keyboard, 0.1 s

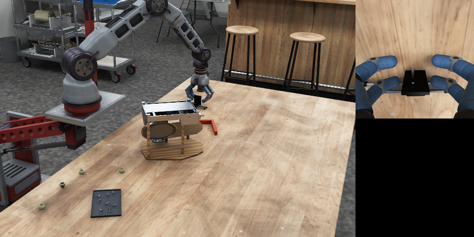R 129 807 2089, 0 100 -1, 87 0 -49, 48, tips 18 -32 131, 18 32 131, -18 32 131, -18 -32 131. Base. Camera 825, 1 40 92, 100 -2 0

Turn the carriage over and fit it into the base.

> f4 w1
